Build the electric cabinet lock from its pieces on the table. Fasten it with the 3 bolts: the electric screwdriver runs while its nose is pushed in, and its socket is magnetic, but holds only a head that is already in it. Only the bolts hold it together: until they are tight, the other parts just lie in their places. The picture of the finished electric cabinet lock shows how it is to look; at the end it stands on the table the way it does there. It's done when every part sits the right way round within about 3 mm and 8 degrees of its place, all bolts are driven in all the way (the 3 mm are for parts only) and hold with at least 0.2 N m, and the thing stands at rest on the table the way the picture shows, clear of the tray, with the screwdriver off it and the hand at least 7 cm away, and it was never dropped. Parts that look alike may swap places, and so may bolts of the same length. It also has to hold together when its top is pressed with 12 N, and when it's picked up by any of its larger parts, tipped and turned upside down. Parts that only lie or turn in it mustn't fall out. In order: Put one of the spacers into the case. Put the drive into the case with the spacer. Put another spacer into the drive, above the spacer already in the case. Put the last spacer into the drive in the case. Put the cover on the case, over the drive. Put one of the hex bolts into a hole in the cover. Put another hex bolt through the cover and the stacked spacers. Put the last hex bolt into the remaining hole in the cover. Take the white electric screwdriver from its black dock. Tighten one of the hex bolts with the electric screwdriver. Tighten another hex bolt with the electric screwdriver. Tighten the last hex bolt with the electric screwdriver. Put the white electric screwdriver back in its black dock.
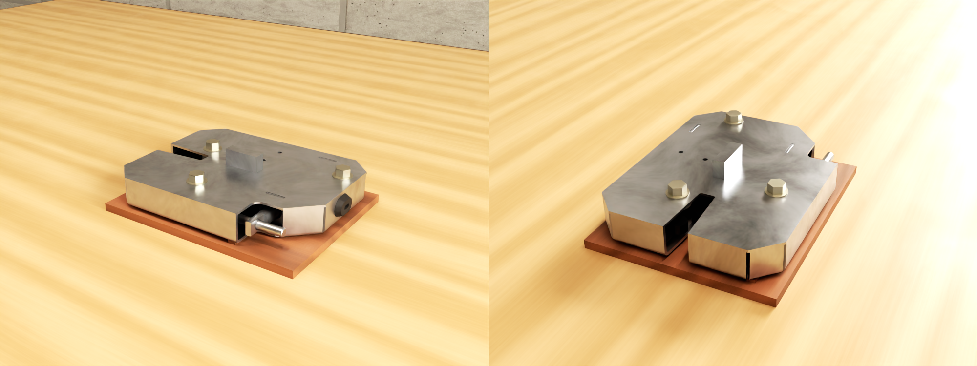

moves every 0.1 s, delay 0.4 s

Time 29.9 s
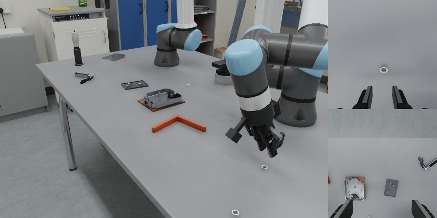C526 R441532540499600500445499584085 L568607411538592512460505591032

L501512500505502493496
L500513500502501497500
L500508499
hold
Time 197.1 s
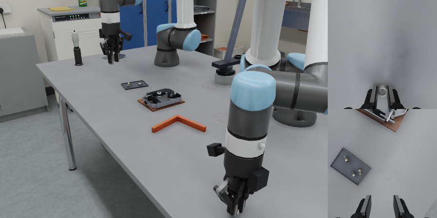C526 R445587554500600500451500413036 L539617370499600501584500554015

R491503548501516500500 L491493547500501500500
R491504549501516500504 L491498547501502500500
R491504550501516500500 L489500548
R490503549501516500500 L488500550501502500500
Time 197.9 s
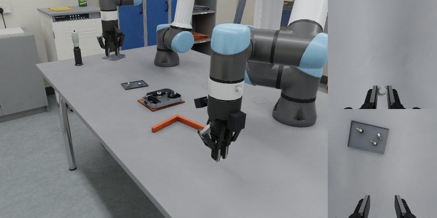C526 R437590594500600499417499444040 L533602400500600500586500552015

R492503549502516500500 L490499550
R492503548501516500504 L490500549501502500500
R491503549501516500500 L489500549
R490503549501517500500 L489500550501501500500
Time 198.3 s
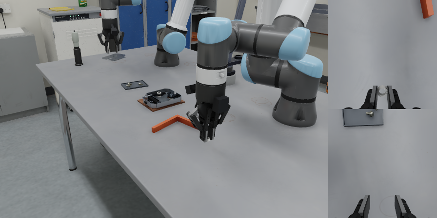C526 R433591616500600499406499467040 L528602422500600500587500550015

R491503547501516500500 L490500547500502500500
R491503548502516500500 L490500547
R490503548502516500500 L489500547501502501500
R490502548501516500500 L489500548
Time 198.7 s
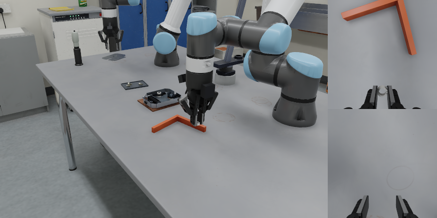C526 R430593637500600499400500491044 L524601444500600500588500548015

R490503550501517500500 L490500549501501500500
R491503551501517500505 L491500549501502500500
R491504551501516500500 L491500549
R492504549501515500500 L490500549501501500500
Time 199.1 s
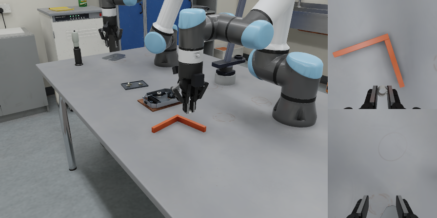C526 R426594658500600499401500516044 L520602465500600499589500545015

R493503542501514500497 L489500549501502500500
R494502534501512500500 L489500548
R495501525501509500500 L490500548501502501500
R496501517501505500500 L491500547
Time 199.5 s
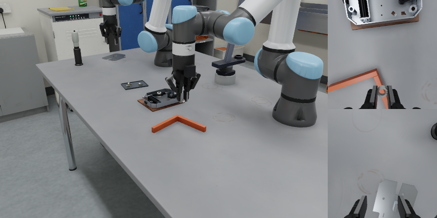C526 R423596680500600499408500540048 L516602487500600499590500543015

R497500509501503500500 L490500546501501500500
L490502544501501500500
R500500500 L492509533
L495518520501501500500
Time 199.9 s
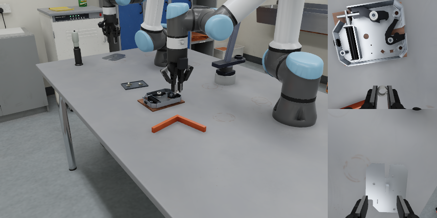C526 R421597694500600499416500554046 L512602509500600499591500541015

L498521509
L498518502
L498511499501500501500
hold
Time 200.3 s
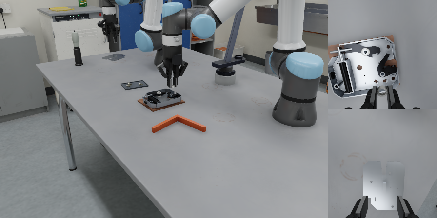C526 R420597695500600500417500556046 L508604525501600499592500540015

hold
hold
L500500500
hold
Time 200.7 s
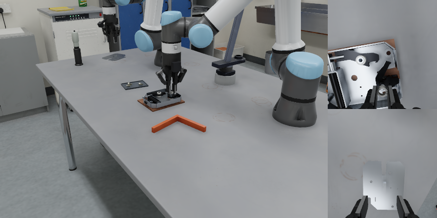C526 R420597695500600500417500556046 L507611526500600500592499539015

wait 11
L500501500
L500504500
L500505500
L500504499
L500503499
L500502500
hold
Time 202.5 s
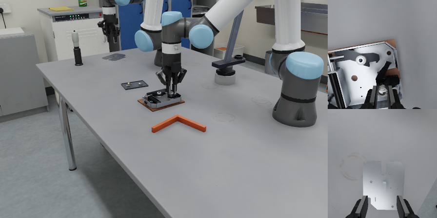C526 R420597695500600500417500556046 L507612526500600500592500539015

L500502501
hold
L501502500
hold
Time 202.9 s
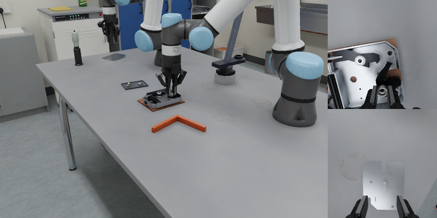C526 R420597695500600500417500556046 L507613526500600500592500539015

L500502500
L500502500
L500502500
L500502500
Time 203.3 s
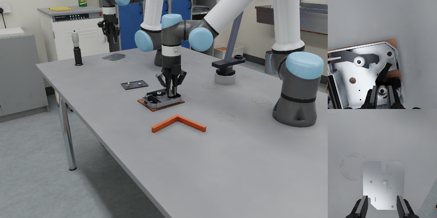C526 R420597695500600500417500556046 L507614526500600500592500539015

hold
L500500500
hold
hold
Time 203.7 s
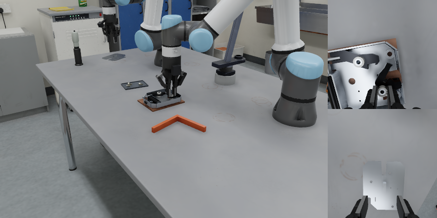C526 R420597695500600500417500556046 L507614526500600500592500539015

hold
hold
hold
hold
hold
hold
hold
L500500500500500500515
L500500500500500500508
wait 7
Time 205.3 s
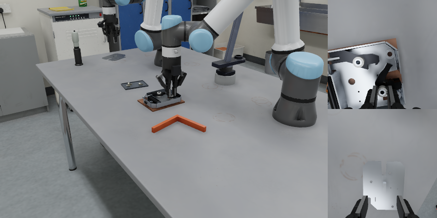C526 R420597695500600500417500556046 L507614526500600500592500539016

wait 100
R500504501500500500494 L500495500
R502512505 L501484500
R503521508500501500490 L502474495
R504527510 L504470485
R504528509500501500496 L507472474500500500505
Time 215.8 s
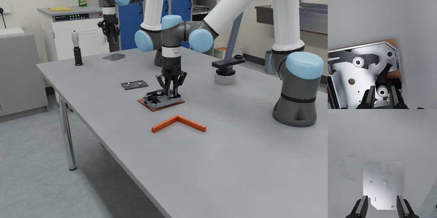C526 R420597695500600500417500556046 L507615526500600500592500539024

R503525508 L510477464
R503521505 L512483459
R502518502 L512484458
R501515500 L512483458499500499500
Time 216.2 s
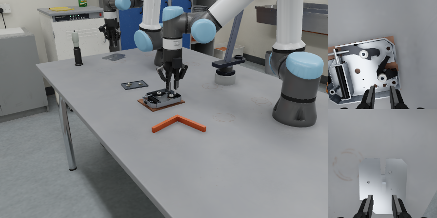C526 R421605698500600500417500556030 L508605523500600500592500539024

R500511500 L514483459
R500508500 L514483460
R500506500 L513484459499500499505
R500504500 L511485461499500499503
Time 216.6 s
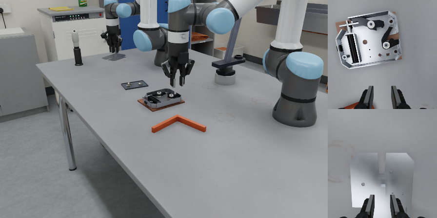C526 R423615701500600499418501557025 L513596506499600501592500539029

R501502499500501500500 L509488467
R501501500500501500475 L507491474
R500500500 L505494482
L503496490
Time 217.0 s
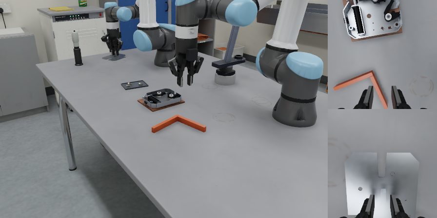C526 R422619701500600500418500557025 L519588488499600501592500539034

hold
hold
hold
hold
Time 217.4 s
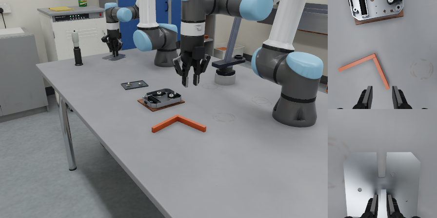C526 R423619701500600500418500558007 L522584477500600501592500539032

hold
hold
hold
hold
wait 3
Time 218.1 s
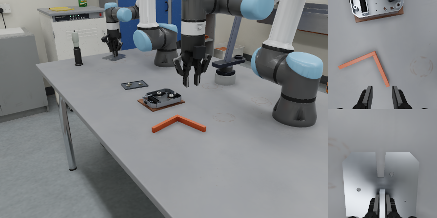C526 R423619701500600500418500558007 L522584476500600500592500539032

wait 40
R500497500
R499487501
R500474500500499500500
R502463495500497500500
R506460487500493500500
R511470474500488500500
R515483463500484500500
R517493459500482499500
